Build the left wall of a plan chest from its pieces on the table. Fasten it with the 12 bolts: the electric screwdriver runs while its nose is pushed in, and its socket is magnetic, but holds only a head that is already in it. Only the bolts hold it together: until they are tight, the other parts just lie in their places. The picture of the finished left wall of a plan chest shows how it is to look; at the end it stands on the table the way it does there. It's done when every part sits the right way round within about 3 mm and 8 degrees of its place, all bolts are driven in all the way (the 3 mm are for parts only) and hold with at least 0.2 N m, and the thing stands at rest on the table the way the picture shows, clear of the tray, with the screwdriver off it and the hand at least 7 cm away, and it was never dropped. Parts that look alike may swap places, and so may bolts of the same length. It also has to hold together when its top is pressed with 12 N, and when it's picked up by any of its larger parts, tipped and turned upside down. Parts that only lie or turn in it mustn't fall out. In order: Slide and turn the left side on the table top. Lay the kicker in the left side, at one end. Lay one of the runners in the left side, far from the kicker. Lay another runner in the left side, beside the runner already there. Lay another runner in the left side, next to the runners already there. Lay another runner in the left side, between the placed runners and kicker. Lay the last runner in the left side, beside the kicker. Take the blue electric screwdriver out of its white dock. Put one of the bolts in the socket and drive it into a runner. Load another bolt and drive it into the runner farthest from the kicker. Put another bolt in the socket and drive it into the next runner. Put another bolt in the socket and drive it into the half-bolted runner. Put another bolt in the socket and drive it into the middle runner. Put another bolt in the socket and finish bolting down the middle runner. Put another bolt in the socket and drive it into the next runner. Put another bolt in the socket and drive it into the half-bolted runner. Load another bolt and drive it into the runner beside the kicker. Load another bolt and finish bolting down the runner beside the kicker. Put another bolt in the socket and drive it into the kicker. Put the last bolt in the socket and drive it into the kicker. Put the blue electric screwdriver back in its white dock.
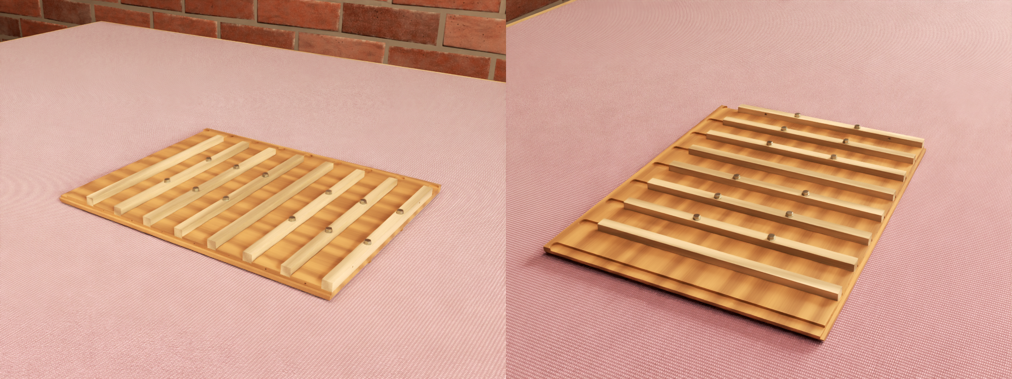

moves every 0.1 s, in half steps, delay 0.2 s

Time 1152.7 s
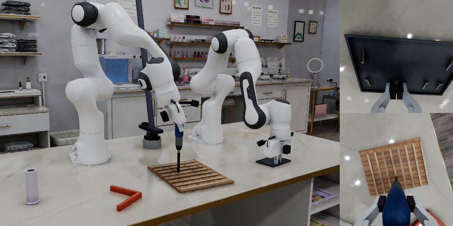C510 R511579590533594510524502403034e417465640 L627629639500600500572500570002e577488687

hold
hold
hold
hold
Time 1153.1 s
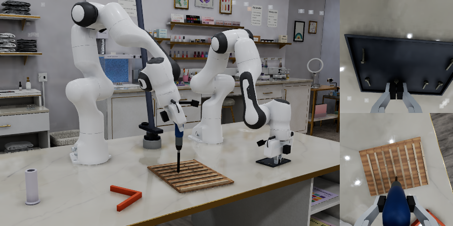C510 R511579590534594510524502403034e417465640 L627629639500600500572500570002e577488687

hold
hold
L500494500
L499484499
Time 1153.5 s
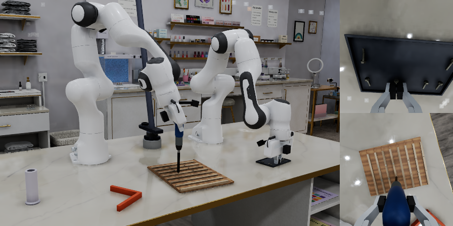C510 R511579590533594510524502403034e417465640 L627629639500600500572500570002e577488687

L492470491500496500500
L478462482501494501500
L457462466501490504500
L440468454501484507500
